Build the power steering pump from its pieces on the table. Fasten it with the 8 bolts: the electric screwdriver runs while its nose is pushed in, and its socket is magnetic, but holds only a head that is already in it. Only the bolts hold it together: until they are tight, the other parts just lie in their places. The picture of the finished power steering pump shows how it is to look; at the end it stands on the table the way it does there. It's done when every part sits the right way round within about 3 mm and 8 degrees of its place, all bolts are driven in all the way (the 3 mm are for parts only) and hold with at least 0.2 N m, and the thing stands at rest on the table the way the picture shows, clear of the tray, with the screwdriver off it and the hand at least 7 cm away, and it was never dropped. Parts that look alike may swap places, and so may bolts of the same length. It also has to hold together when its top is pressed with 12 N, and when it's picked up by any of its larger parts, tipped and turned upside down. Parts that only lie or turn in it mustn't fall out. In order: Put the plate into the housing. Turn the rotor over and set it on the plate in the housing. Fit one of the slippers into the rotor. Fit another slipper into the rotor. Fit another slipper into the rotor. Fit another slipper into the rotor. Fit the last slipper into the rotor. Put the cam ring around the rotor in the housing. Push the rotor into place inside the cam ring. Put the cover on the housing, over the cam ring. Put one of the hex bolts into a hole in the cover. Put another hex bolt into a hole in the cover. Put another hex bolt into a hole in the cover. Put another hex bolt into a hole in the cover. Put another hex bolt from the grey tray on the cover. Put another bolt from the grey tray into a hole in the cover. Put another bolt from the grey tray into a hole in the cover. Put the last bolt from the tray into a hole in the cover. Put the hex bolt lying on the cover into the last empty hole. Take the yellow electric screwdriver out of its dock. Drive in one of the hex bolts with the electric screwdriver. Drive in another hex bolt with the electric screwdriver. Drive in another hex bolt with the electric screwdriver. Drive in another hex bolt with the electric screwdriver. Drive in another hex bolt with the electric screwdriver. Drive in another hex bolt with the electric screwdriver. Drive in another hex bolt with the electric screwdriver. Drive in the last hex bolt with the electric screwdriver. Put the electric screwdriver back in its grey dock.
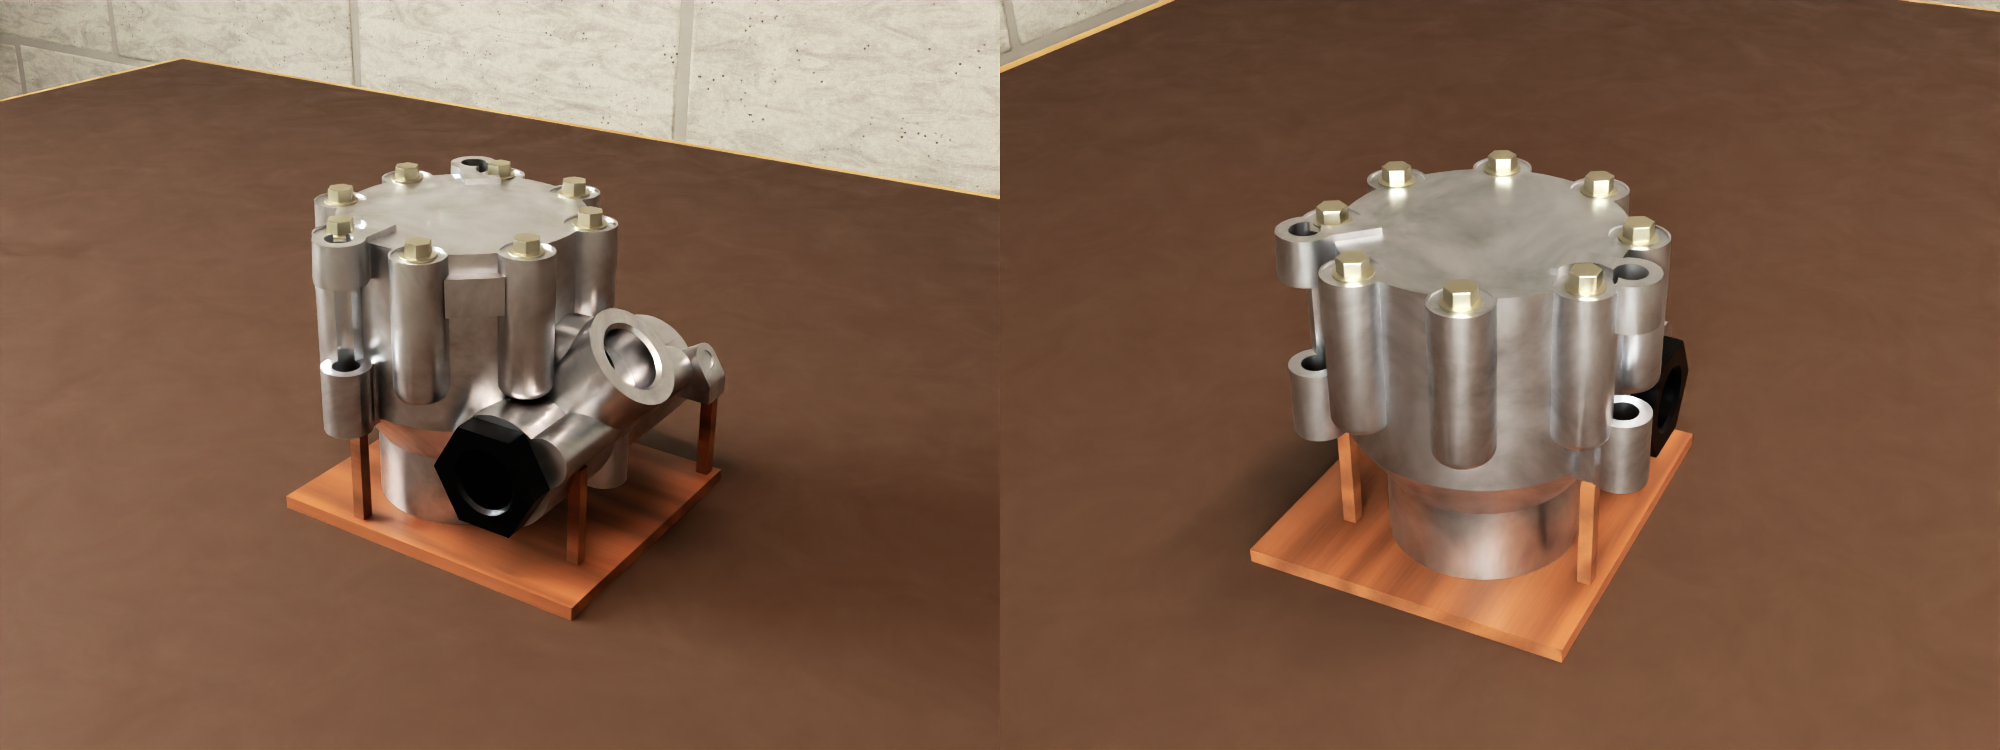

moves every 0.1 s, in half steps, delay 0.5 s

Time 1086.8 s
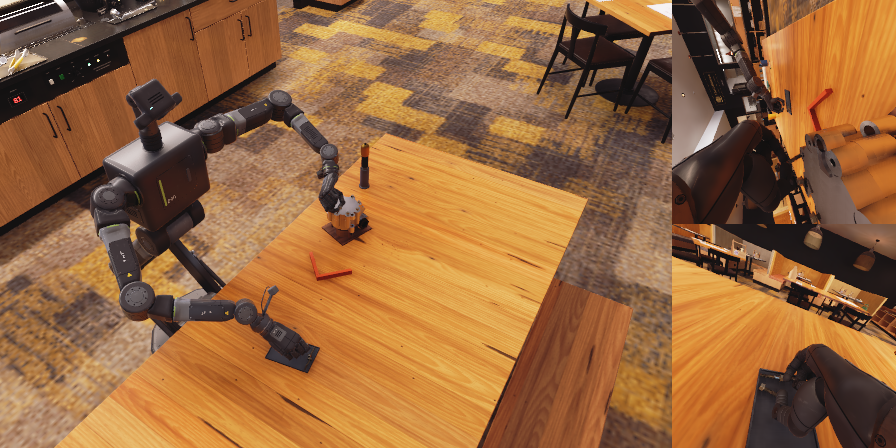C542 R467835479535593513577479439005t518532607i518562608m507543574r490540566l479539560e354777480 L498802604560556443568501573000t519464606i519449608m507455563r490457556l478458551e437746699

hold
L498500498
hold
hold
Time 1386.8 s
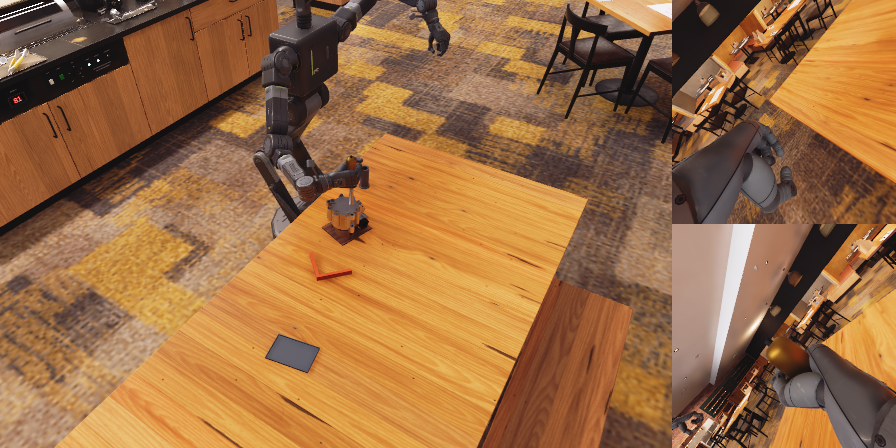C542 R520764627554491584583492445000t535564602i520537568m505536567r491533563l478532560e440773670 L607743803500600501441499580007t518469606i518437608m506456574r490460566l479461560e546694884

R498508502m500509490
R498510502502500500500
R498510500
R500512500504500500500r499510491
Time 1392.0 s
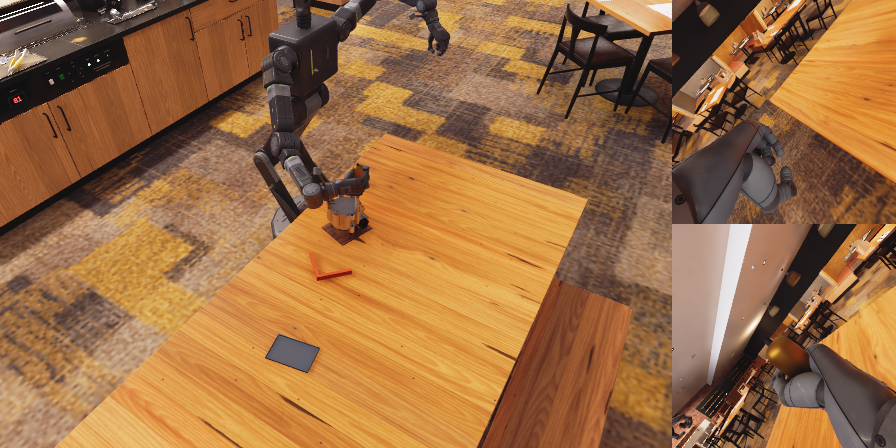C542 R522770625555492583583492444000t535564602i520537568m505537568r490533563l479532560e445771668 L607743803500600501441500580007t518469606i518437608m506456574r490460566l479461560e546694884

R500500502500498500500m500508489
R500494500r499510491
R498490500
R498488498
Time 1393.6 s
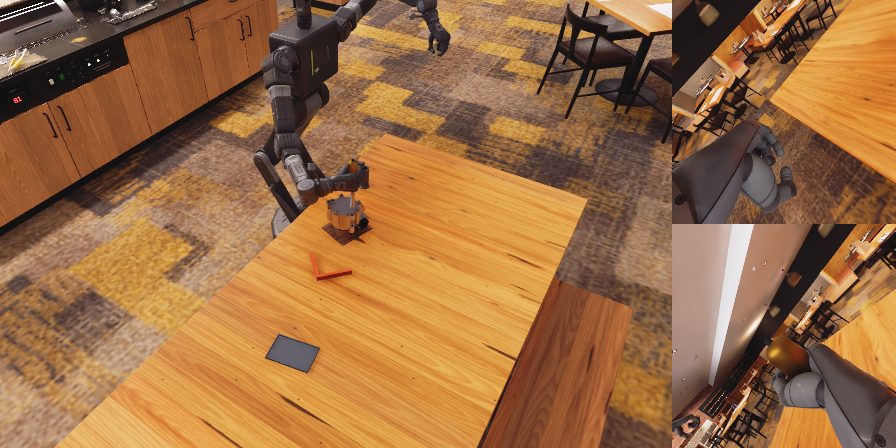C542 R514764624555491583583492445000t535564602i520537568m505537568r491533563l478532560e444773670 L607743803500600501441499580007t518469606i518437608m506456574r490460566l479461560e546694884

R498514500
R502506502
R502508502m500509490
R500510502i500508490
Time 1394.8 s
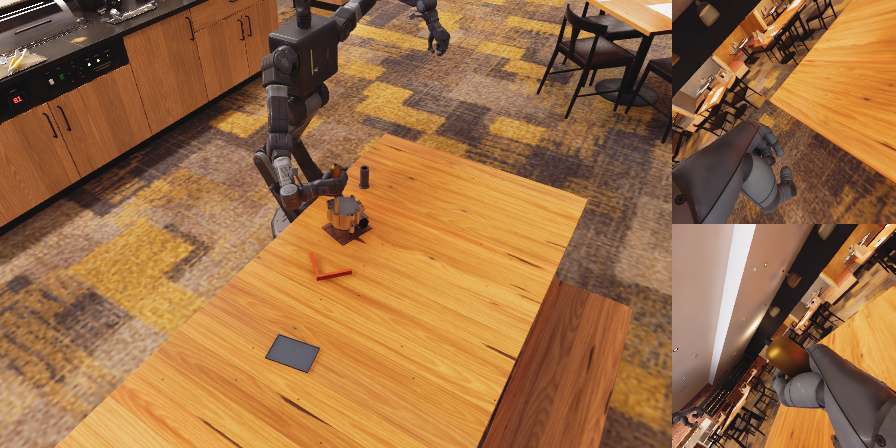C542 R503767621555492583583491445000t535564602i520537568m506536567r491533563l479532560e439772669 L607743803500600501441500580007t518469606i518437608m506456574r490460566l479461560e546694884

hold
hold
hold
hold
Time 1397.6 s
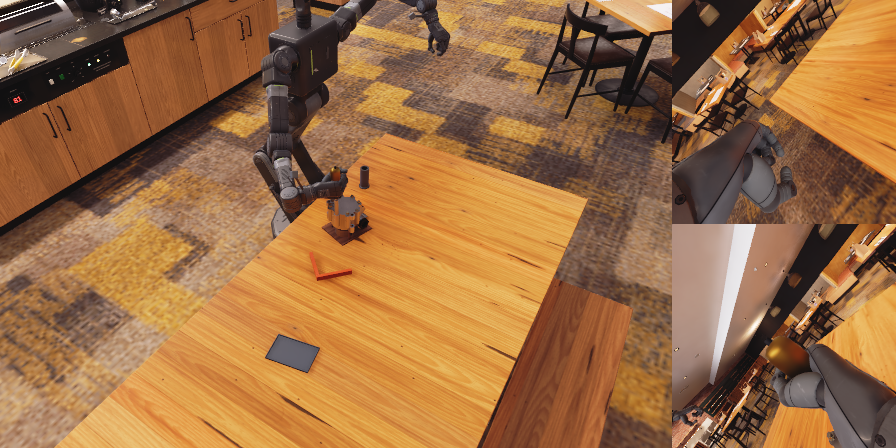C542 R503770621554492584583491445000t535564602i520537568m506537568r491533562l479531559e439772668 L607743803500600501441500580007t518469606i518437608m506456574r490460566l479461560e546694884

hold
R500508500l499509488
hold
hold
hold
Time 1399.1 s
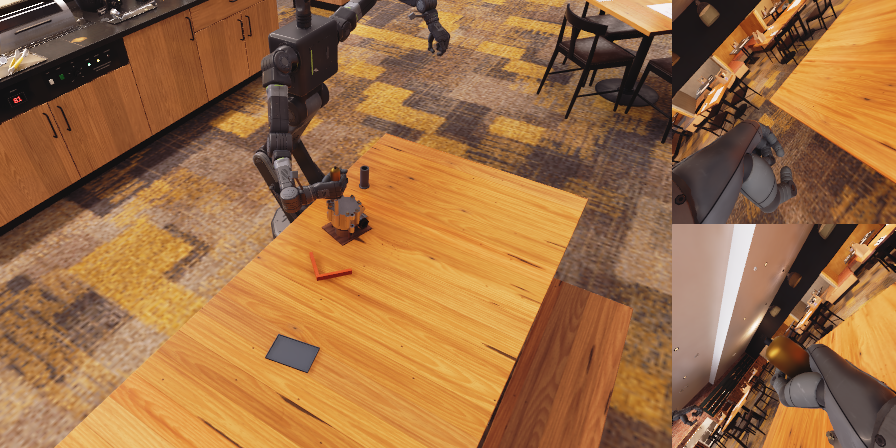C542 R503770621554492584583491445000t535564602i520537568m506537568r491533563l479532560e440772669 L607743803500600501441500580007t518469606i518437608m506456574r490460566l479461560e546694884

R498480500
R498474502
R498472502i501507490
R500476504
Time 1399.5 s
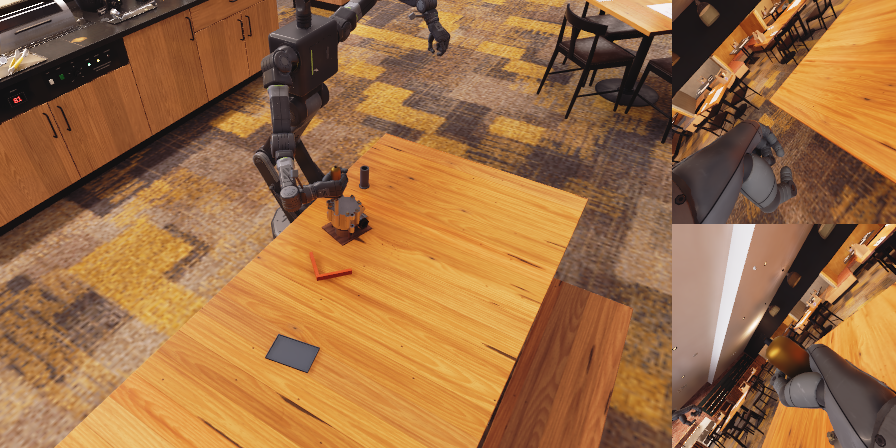C542 R503769622554493584583492445000t535564602i520538568m506537568r491533563l478532560e442773670 L607743803500600501441500580007t518469606i518437608m506456574r490460566l479461560e546694884

R511484519
R524492537
R537496556
R543492566
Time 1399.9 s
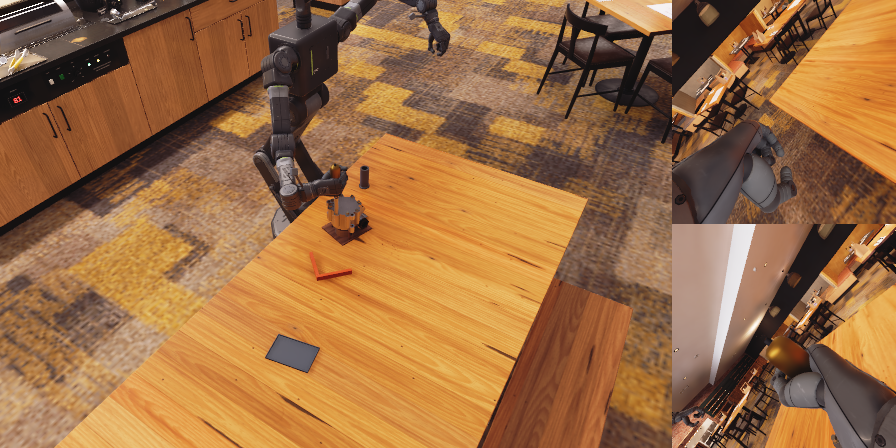C542 R503766621554491583583492445000t535564602i520537568m505537568r491533563l478532560e442773670 L607743803500600501441500580007t518469606i518437608m506456574r490460566l479461560e546694884

R545494570
R545496568r498510491
R539500560
R532502550m500508489
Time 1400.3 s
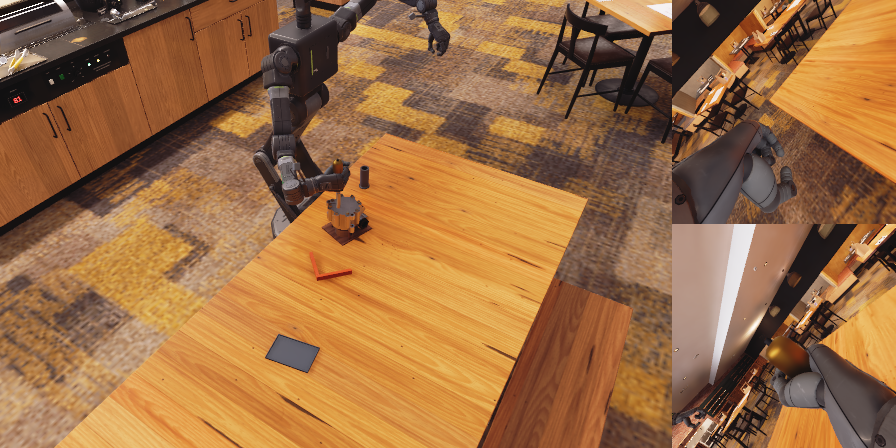C542 R507764627555492583583492445000t535564602i520537568m505537568r491533563l478532560e443779675 L607743803500600501441499580007t518469606i518437608m506456574r490460566l479461560e546694884

R519510531
R507516514
R500516502
R498510500l500509488
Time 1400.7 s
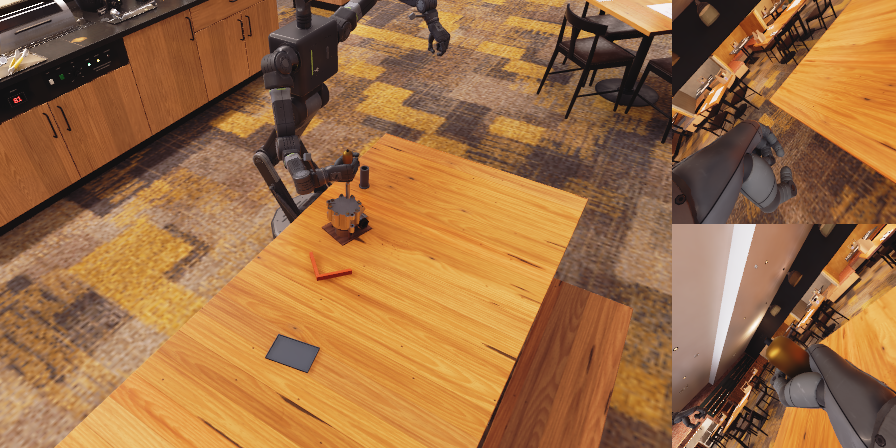C542 R516763640555492583583492445000t535564602i520537568m505537568r490533563l478532560e446786686 L607743803500600501441500580007t518469606i518437608m506456574r490460566l479461560e546694884

R498506500
R498508500
R498510498502500500500
R496510498
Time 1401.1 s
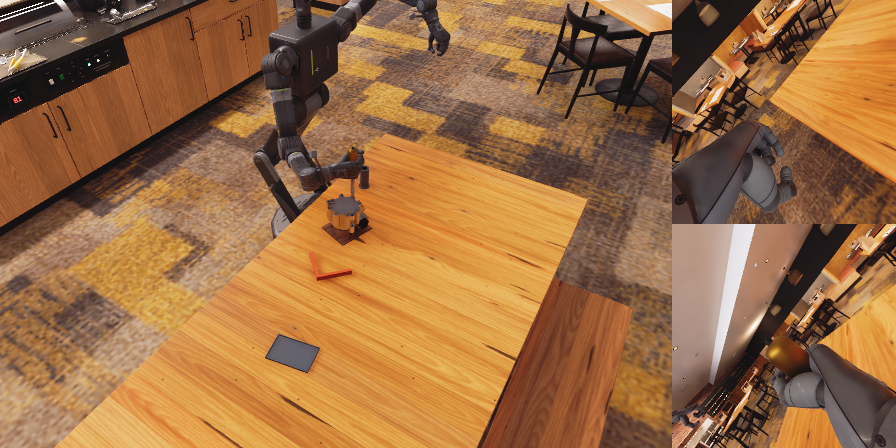C542 R518766645555492583583492445000t535564602i520537568m506537568r490533563l478532560e446789689 L607743803500600501441500580007t518469606i518437608m506456574r490460566l479461560e546694884

R496512498504500500500r499511491l499509488
R498512498
R500512498m499508489
R500512500
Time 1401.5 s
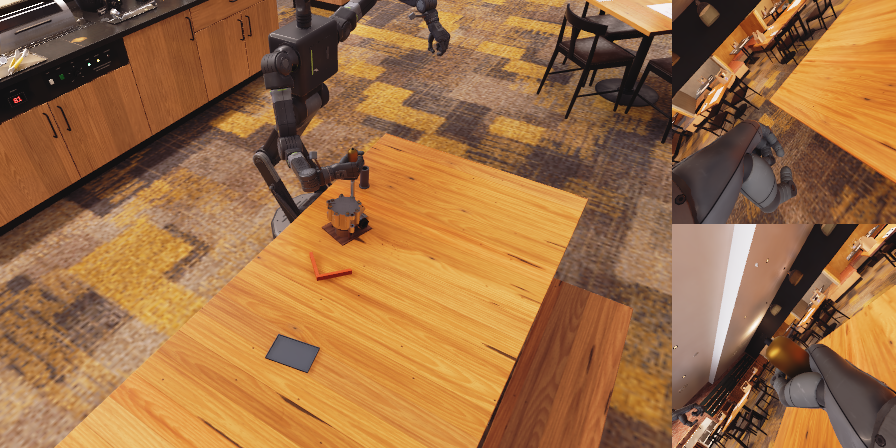C542 R518767645554492583583491445000t535564602i520537568m506537568r490533563l479532560e446789689 L607743803500600501441500580007t518469606i518437608m506456574r490460566l479461560e546694884

hold
R500512498
hold
hold
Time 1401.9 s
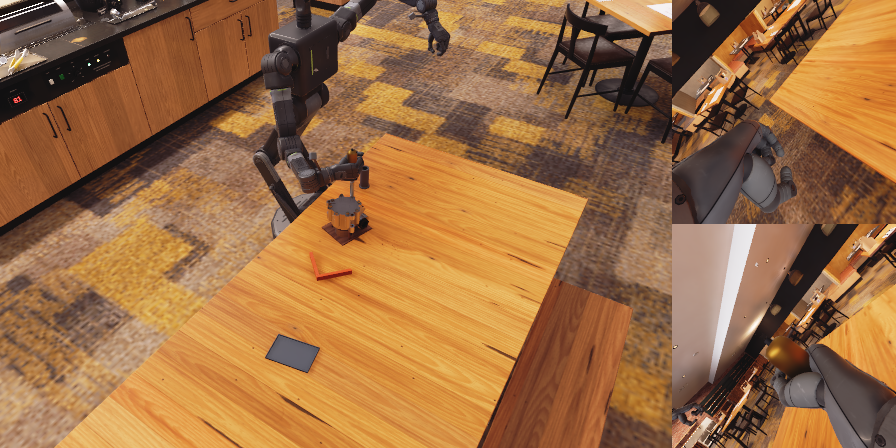C542 R518768645555493583583492445000t535564602i520537568m506537568r491533563l479532560e446789689 L607743803500600501441500581007t518469606i518437608m506456574r490460566l479461560e546694884

hold
hold
hold
hold
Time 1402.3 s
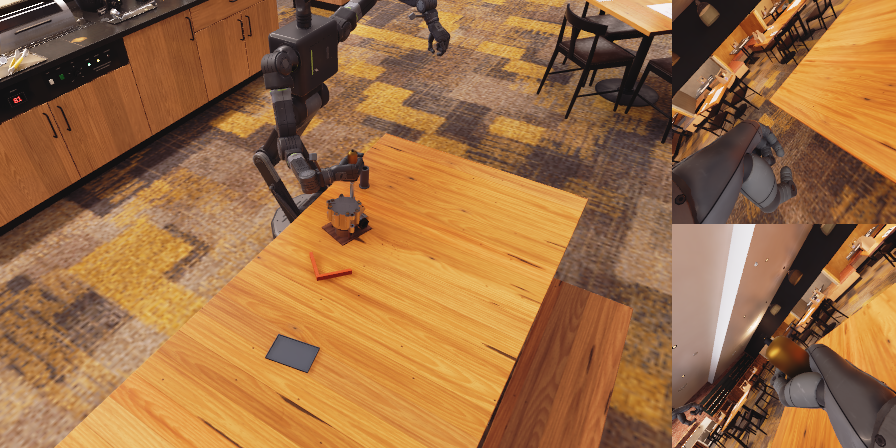C542 R518769645555493583583492445000t535564602i520537568m505537568r491533563l479532560e446789689 L607743803500600501441500580007t518469606i518437608m506456574r490460566l479461560e546694884

hold
R500506500
hold
Rm500508489
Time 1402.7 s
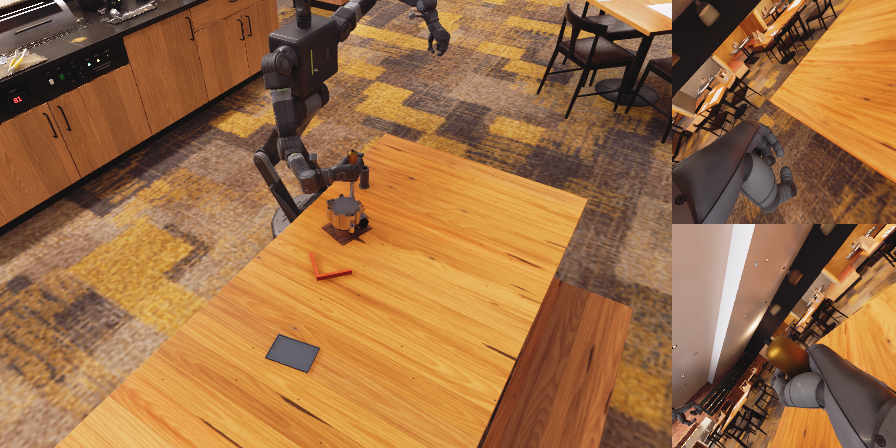C542 R518769645555493583583492445000t535564602i520537568m505537568r491533563l479532560e446789689 L607743803500600501441500580007t518469606i518437608m506456574r490460566l479461560e546694884

R500506500
hold
R500508500
hold
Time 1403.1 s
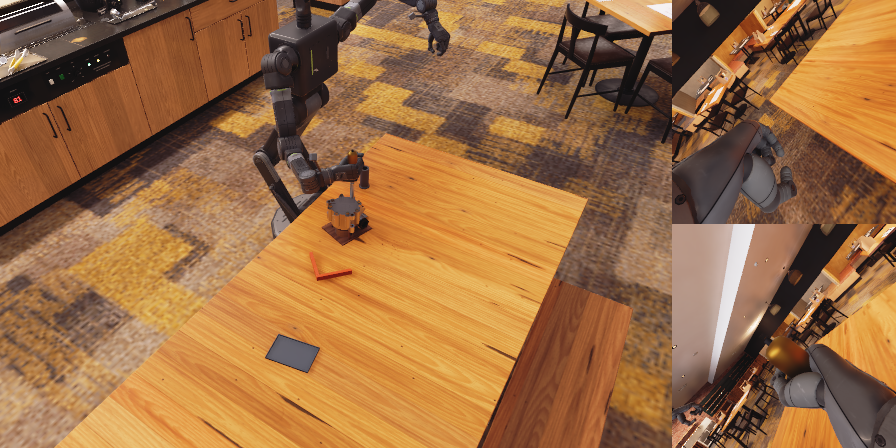C542 R518769645555493583583492445000t535564602i520537568m505537568r491533563l479532560e446789689 L607743803500600501441500580007t518469606i518437608m506456574r490460566l479461560e546694884

hold
hold
hold
R500506498
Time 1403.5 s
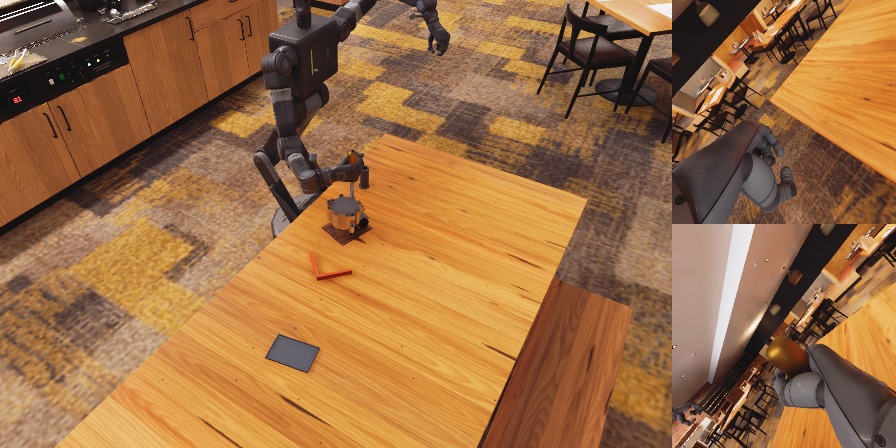C542 R518769645555493583583492445000t535564602i520537568m505537568r491533563l479532560e446789689 L607743803500600501441500580007t518469606i518437608m506456574r490460566l479461560e546694884

hold
R500506500
R500506500
hold
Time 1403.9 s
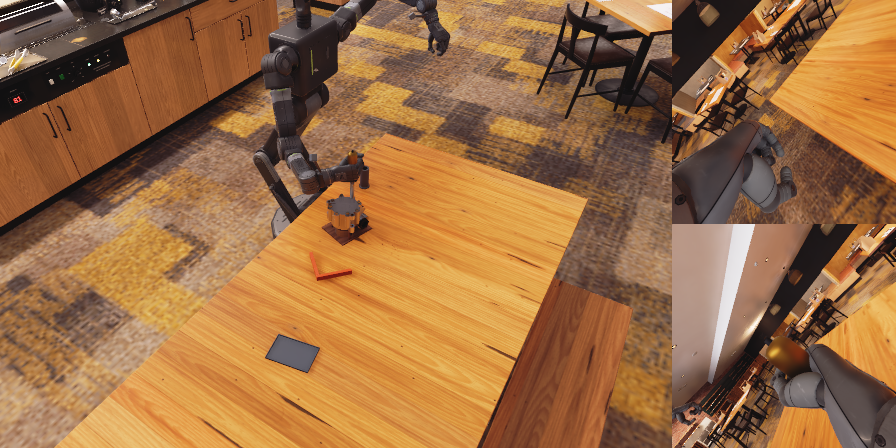C542 R518769645555493583583492445000t535564602i520537568m505537568r491533563l479532560e446789689 L607743803500600501441500580007t518469606i518437608m506456574r490460566l479461560e546694884

R500506500
R500506500
Rr499511492
R500506500
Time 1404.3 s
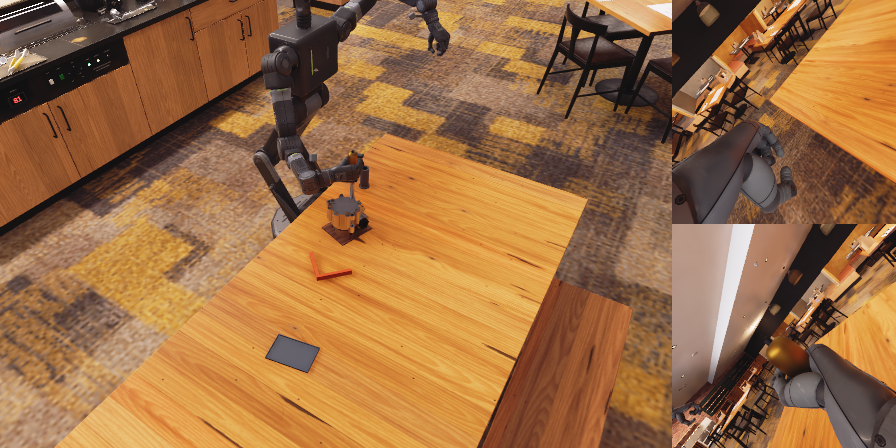C542 R518770645555493583583492445000t535564602i520537568m505537568r491533563l479532560e446789689 L607743803500600501441500580007t518469606i518437608m506456574r490460566l479461560e546694884

hold
hold
R500506498
R500508498
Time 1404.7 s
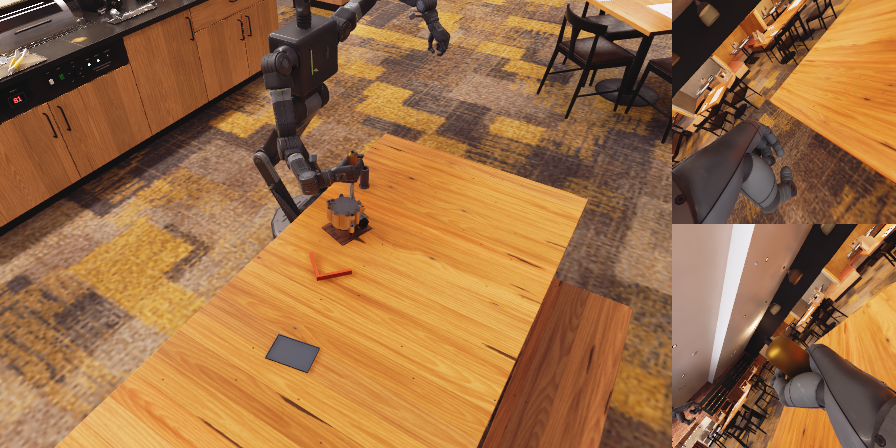C542 R518770645554493584583492445000t535564602i520538568m506537567r491533562l479532559e446789689 L607743803500600501441500580007t518469606i518437608m506456574r490460566l479461560e546694884

hold
R500506500r498510491
hold
hold
hold
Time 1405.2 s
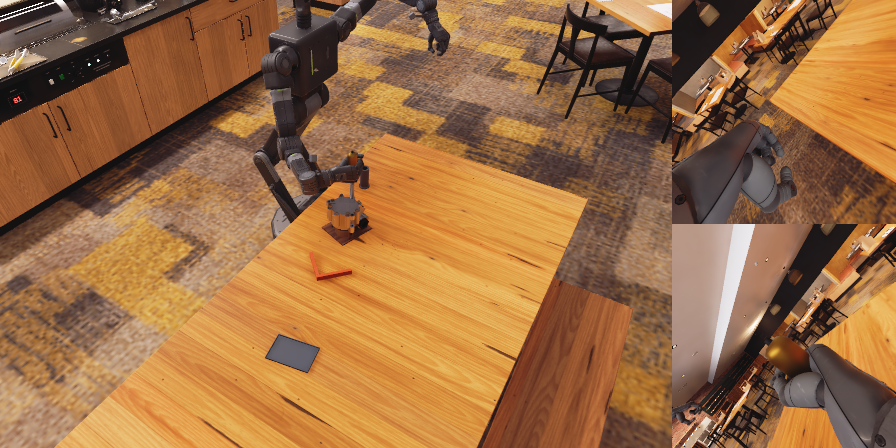C542 R518770645554493584583491445000t535564602i520538568m506537567r491533563l479532559e446789689 L607743803500600501441500580007t518469606i518437608m506456574r490460566l479461560e546694884

hold
hold
Re482500497
hold
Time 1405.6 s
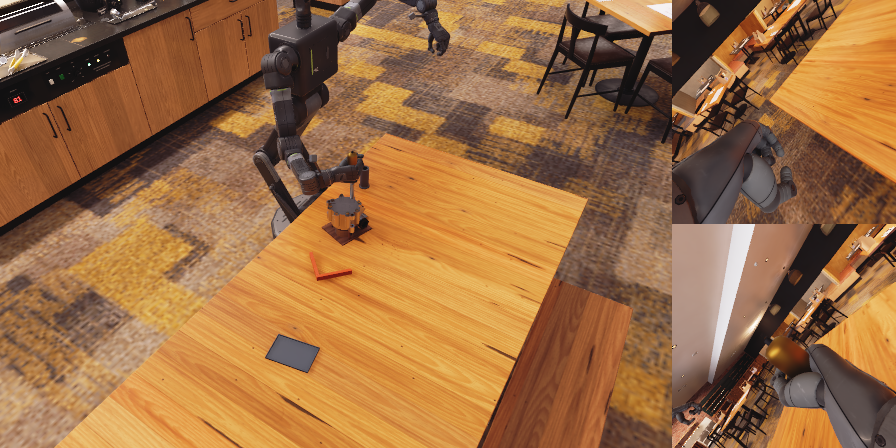C542 R518770645555493583583491445000t535564602i520538568m506537567r491533562l479532559e446789689 L607743803500600501441500580007t518469606i518437608m506456574r490460566l479461560e546694884

R500504500
R498498500502500500500r498511492l498509489
R498492500
R500486500
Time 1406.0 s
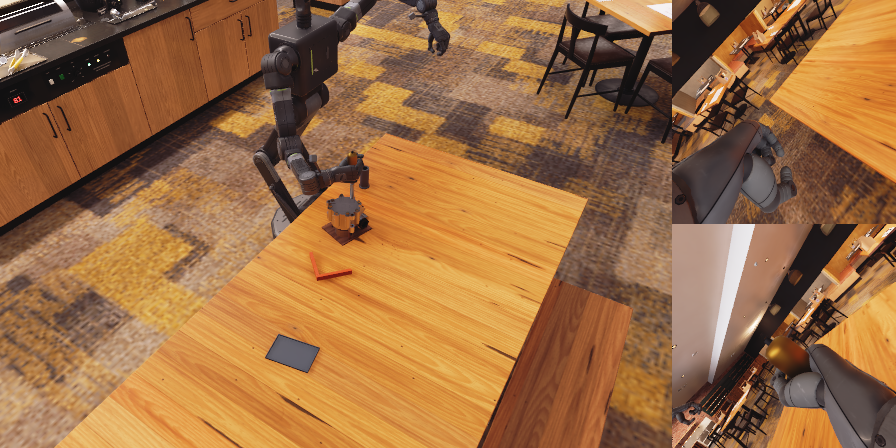C542 R518770645555493583583491445000t535564602i520538568m506537567r491533562l479532559e445789689 L607743803500600501441500580007t518469606i518437608m506456574r490460566l479461560e546694884

R500482498502500500500m500509490r499511492
R498474500l499509488
R498472502
R498476502
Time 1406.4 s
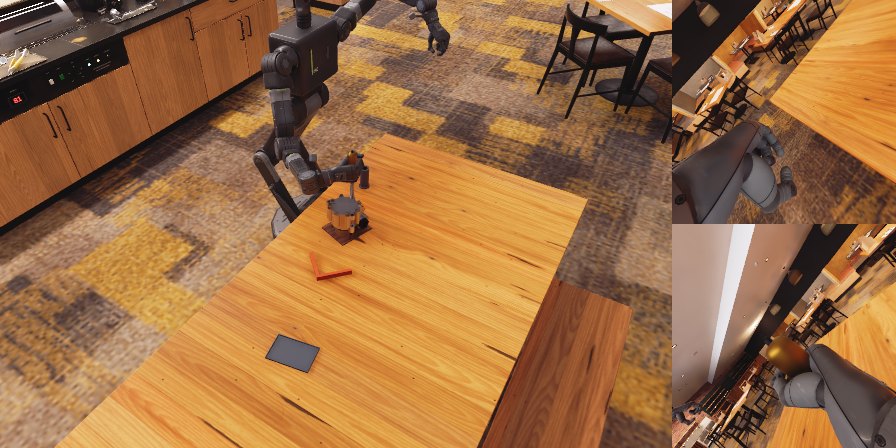C542 R518769645554493584583492445000t535564602i520537568m505537568r490533563l478532560e443789689 L607743803500600501441500580007t518469606i518437608m506456574r490460566l479461560e546694884

R490482494l499509488
R475490481
R455496468
R442496459
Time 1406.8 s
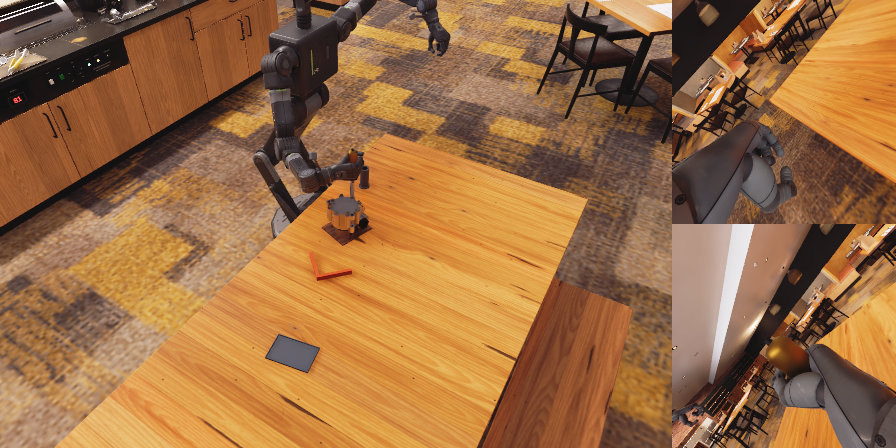C542 R518766645554492583583492445000t535564602i520538568m506537568r491533563l478532560e444788688 L607743803500600501441500580007t518469606i518437608m506456574r490460566l479461560e546694884

R434496457r499510491
R436496455m499508489l500509488
R442498459
R452500466
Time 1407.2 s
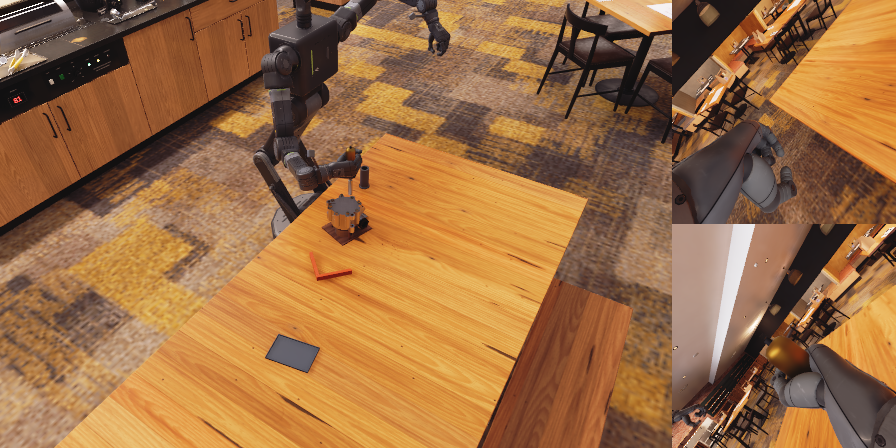C542 R514764642555492583583492445000t535564602i520538568m506537568r491533563l478532560e442787686 L607743803500600501441500580007t518469606i518437608m506456574r490460566l479461560e546694884

R465504476l499509488
R480512489
R494516500
R500512502
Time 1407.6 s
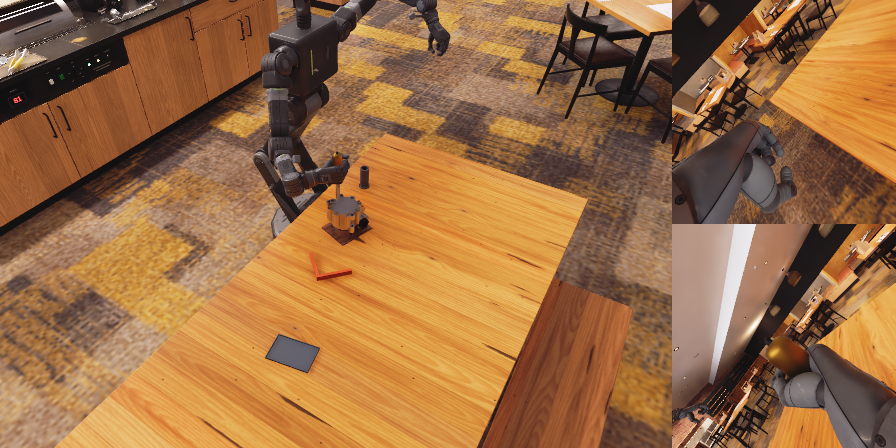C542 R502764633555492583583492445000t535564602i520538568m505537568r491533563l479532560e436783680 L607743803500600501441500580007t518469606i518437608m506456574r490460566l479461560e546694884

R502506502
R500506502
R500508500
R500508500502500500500
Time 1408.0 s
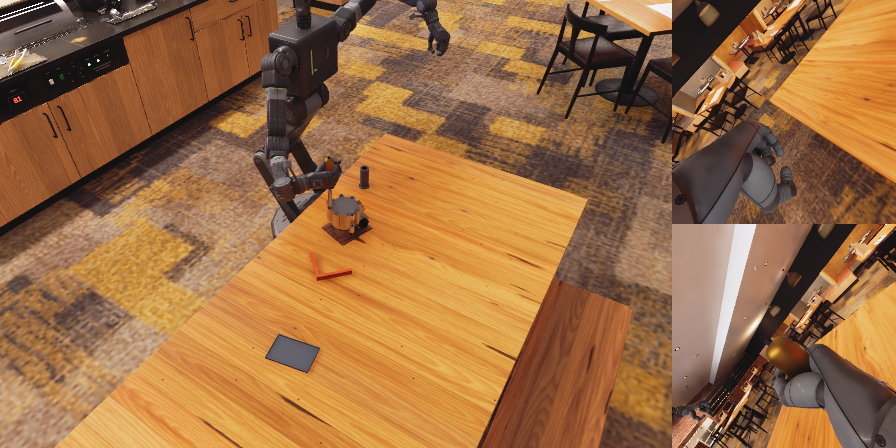C542 R497766630555492583583492445000t535564602i520538568m505537568r491533563l478532560e434781678 L607743803500600501441500580007t518469606i518437608m506456574r490460566l479461560e546694884

R500510498504500498500
R500512500m500508489
hold
R502506500
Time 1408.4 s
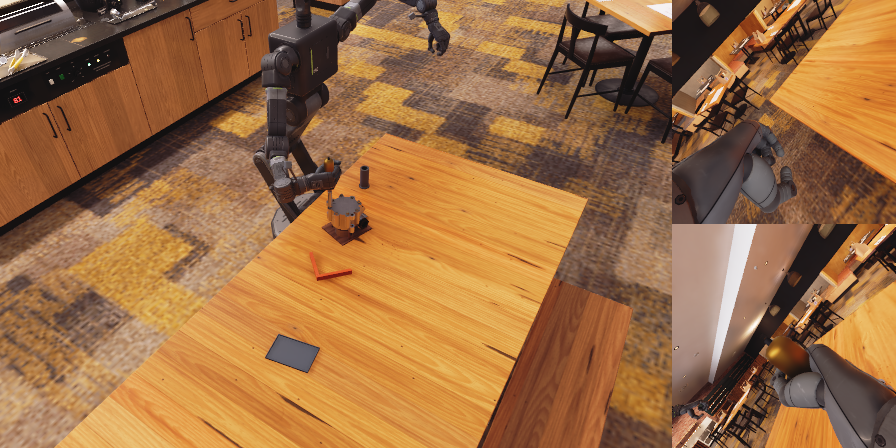C542 R497767630555493583583492445000t535564602i520538568m505537568r491533563l478532560e434781678 L607743803500600501441500580007t518469606i518437608m506456574r490460566l479461560e546694884

R502506500
Ri500507489
Rl499509487
hold
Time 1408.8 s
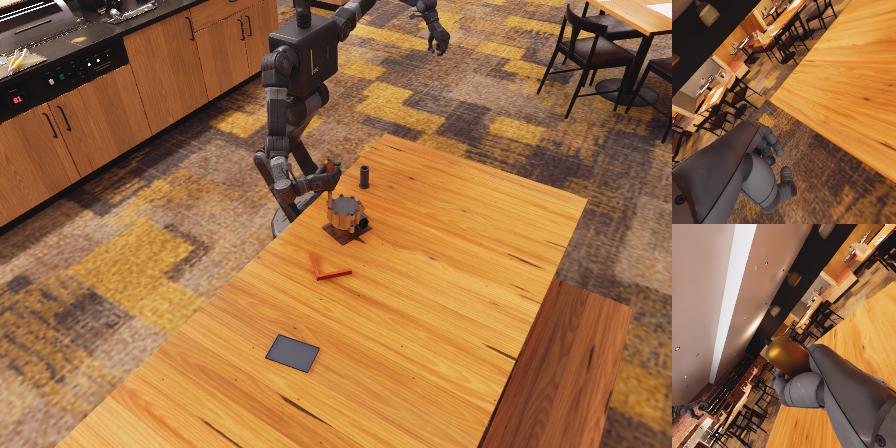C542 R497768630555492583583491445000t535564602i520538568m505537568r491533563l478532560e435781678 L607743803500600501441500580007t518469606i518437608m506456574r490460566l479461560e546694884

hold
hold
hold
Rr498511492
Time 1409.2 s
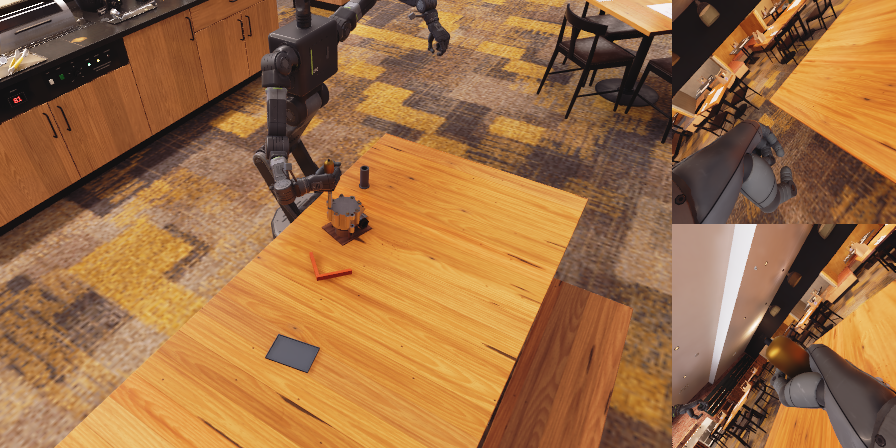C542 R497768630555492583583492445000t535564602i520538568m505537568r491533562l478532559e435781678 L607743803500600501441500580007t518469606i518437608m506456574r490460566l479461560e546694884

hold
R500506500i501507489
hold
hold
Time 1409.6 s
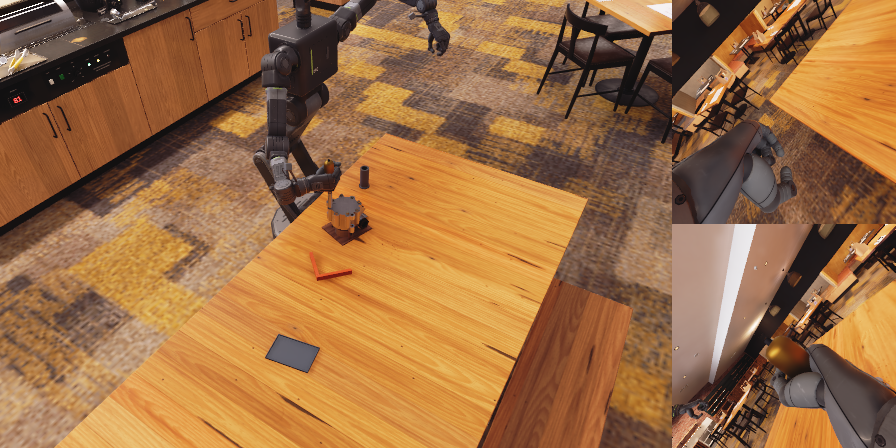C542 R497768630555492583583492445000t535564602i520538568m505537568r491533562l478532559e435781678 L607743803500600501441500580007t518469606i518437608m506456574r490460566l479461560e546694884

R500506498
hold
R500506500
R500506500
hold
